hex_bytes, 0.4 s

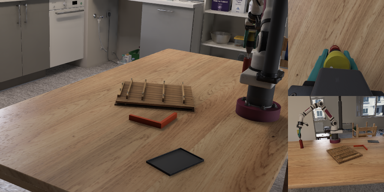R 553 389 2001, 5 95 31, 99 0 -13, 38. Camera 567, 2 32 95, 100 -6 0

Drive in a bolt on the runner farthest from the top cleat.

8E380052C800800800A79
